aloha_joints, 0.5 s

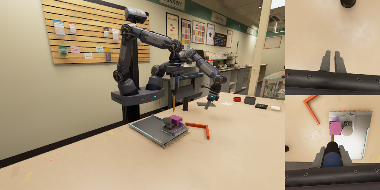R joints -22 37 -5 82 -17 68 19, 517 -98 1023, 0 1 -100, 11 -99 -1, 32. L joints 8 62 0 63 -14 69 19, 550 240 821, -27 -14 -95, -33 94 -5, 10. Torso joints 531. Base. Camera 997 -693 1163, -78 58 -24, 60 80 -4
[0.145, 1.077, -0.007, 1.105, -0.244, 1.211, 0.338, 0.09, -0.379, 0.646, -0.085, 1.424, -0.297, 1.188, 0.327, 0.29, 0.531, 0.000, 0.000, 0.000]

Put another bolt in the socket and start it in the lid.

[0.278, 0.933, 0.056, 1.331, -0.493, 0.894, -0.269, 0.09, -0.313, 0.598, -0.098, 1.457, -0.302, 1.179, 0.250, 0.20, 0.531, 0.000, 0.000, 0.000]
